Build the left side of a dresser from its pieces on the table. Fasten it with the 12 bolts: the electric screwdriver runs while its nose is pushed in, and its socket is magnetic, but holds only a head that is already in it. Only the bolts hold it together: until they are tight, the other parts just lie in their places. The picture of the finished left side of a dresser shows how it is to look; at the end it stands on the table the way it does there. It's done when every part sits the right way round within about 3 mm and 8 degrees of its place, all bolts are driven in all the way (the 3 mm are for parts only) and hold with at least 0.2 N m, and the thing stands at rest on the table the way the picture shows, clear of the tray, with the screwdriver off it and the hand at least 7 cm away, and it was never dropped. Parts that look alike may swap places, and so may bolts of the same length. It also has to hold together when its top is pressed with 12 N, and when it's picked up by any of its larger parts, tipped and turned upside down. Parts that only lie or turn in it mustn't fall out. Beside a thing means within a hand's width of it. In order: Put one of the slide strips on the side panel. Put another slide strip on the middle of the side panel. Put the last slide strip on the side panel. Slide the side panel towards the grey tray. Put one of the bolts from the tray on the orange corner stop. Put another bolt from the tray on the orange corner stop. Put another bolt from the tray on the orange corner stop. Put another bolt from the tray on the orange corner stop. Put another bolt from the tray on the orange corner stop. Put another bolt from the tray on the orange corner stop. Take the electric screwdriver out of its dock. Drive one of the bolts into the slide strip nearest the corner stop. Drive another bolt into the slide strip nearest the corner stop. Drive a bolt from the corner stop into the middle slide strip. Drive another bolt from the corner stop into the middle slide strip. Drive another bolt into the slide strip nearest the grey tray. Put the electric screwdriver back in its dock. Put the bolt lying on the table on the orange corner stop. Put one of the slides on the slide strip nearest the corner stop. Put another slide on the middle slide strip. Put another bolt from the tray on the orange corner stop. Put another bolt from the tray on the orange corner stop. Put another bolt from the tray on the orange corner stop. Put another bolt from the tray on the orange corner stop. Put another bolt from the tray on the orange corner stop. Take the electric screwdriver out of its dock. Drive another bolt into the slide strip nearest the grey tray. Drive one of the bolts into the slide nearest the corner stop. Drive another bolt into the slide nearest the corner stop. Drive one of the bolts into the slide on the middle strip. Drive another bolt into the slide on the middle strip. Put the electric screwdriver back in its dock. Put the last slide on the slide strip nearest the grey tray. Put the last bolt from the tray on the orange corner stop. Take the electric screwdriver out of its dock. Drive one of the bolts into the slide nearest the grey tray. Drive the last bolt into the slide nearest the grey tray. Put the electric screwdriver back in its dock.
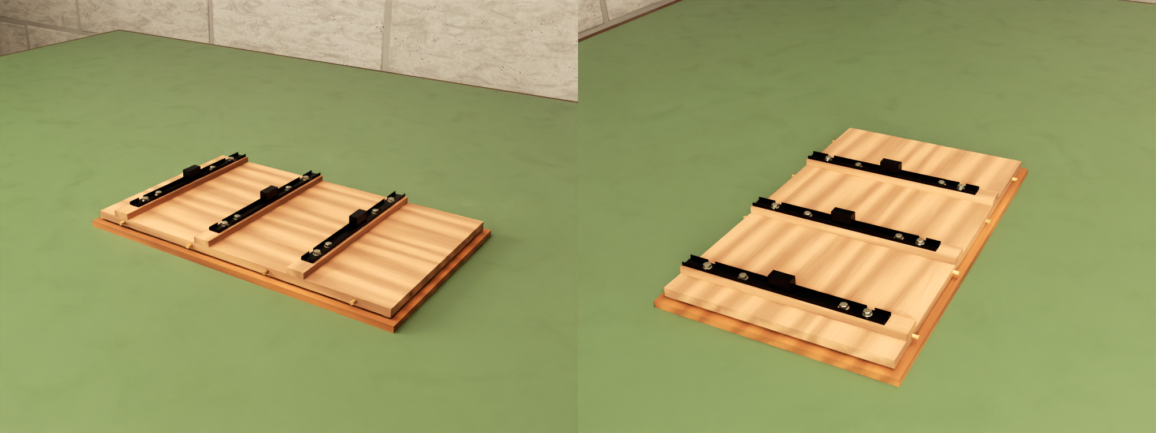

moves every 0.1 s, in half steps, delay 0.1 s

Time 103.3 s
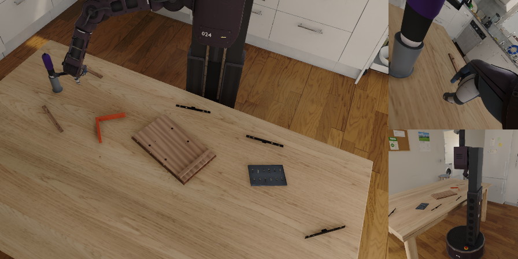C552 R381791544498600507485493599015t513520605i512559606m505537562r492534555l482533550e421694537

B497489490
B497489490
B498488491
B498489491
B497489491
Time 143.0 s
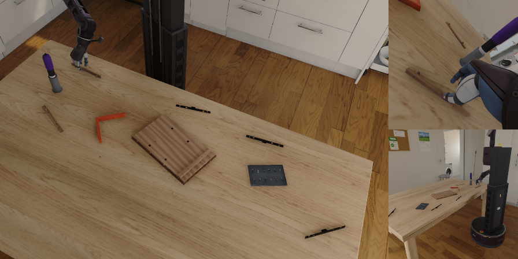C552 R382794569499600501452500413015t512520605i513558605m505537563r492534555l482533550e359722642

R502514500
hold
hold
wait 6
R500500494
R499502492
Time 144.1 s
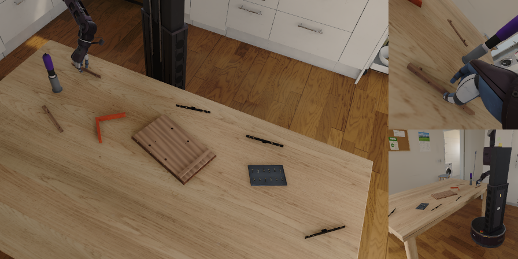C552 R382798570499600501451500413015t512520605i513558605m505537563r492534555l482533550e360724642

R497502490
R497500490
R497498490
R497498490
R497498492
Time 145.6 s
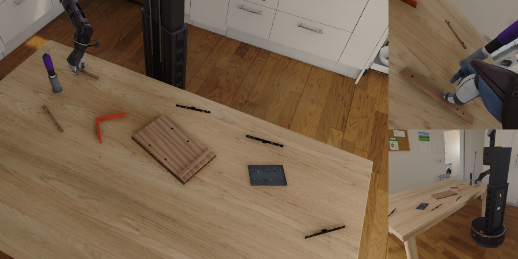C552 R378797564499600501452500413015t512520605i513558605m505537563r492534555l482533550e359723638

R500500498
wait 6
R502498502
R507490511
R514484521
R518484527
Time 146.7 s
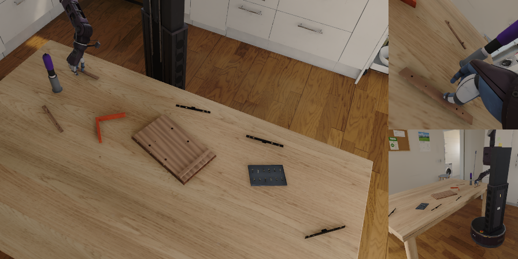C552 R378797564499600501451500413015t512520605i513558605m505537563r492534555l482533550e359723638

R516492527e495494518
R513496517
hold
hold
hold
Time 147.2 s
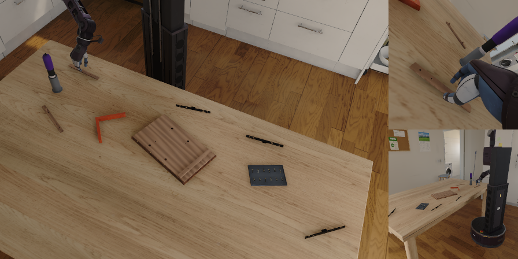C552 R381795569499600501452500413015t512520605i513558605m505537563r492534555l482533550e359722641

hold
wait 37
R500506498
R498520498
R498528496
R500528496
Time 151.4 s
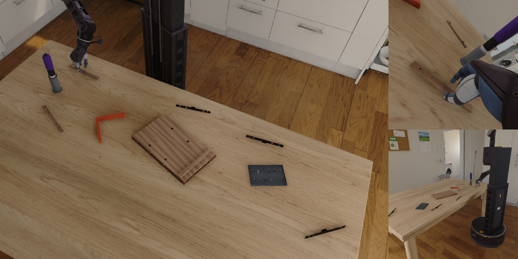C552 R381797569499600501451500413015t512520605i513558605m505537563r492534555l482533550e359723641

R502518498
hold
R500502500
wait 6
Rt500504500i500498500
Rt500506500i500496500
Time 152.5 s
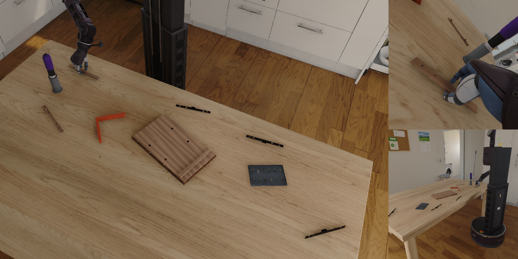C552 R381800568499600501451500413015t512520605i513558605m505537563r492534555l482533550e361724640

Rt500506500i500496500
Rt500505500i500496500
Rt500505500i500496500
Ri500496500
Rt500502499i500498499
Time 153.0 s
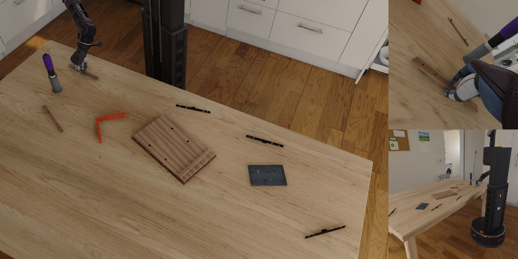C552 R381800568499600501451500413006t512526605i513554605m505537563r492534555l482533550e361724641

Rt501506498i501494498m500500498r500500499l500500499
Rt501507497m500500497r500500497l500500498
Rt501508498i501494499
Rm500500497l500500498
Ri501493498m500500497r500500498l500500498
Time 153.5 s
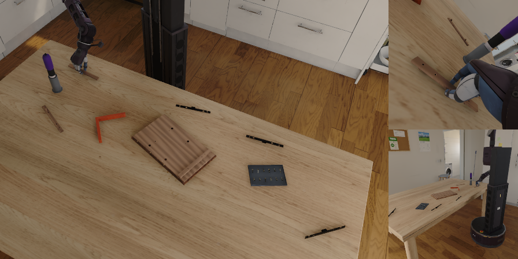C552 R381800568499600501451500413004t513528604i513553605m505537560r492534553l482533548e361724641

Rr500500498
Rm500500497r500500498l500500498
Rr500501498
Rl500501498
hold
Rr500501499
hold
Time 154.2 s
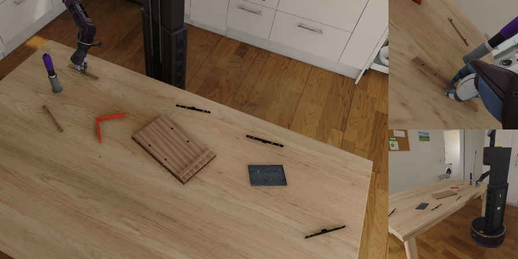C552 R381800568499600501451500413005t513528605i513552605m505537556r492535549l482534545e361724640

Rm500501499
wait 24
Rt500507498
hold
hold
hold
Rt501507498
hold
hold
hold
hold
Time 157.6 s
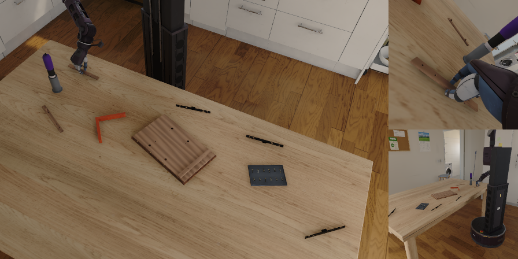C552 R381800568499600501451500413005t512528605i513552605m505538555r492535549l482534545e361724640

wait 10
R502496498
R502486498
R502472498
R502460498
R504454498
R504456498
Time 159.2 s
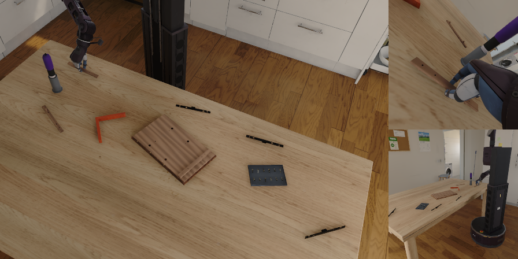C552 R381797568499600501451500413005t512528605i513552605m505538555r492535549l482534545e359723641

R502460498
R500468498e486482499
R500476498
hold
hold
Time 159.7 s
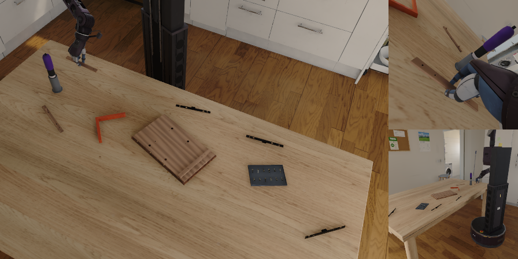C552 R381787568499600501451500413005t512528605i513552605m505538555r492535549l482534545e356719642

R502500500
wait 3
B500501502
B501505507
B502510515
R504500496502500500500 B504516524
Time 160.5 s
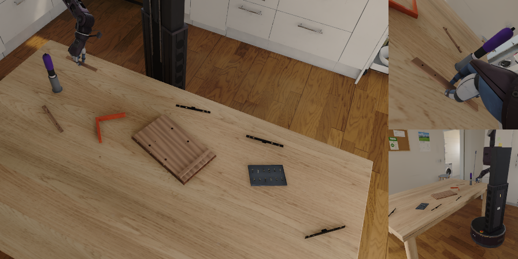C552 R382786567499600501452500412005t512528605i513552605m505538555r492535549l482534545e356719640

B505522532
B505528540
Ri501494499 B505533547
R502498498 B506537554
B507541560
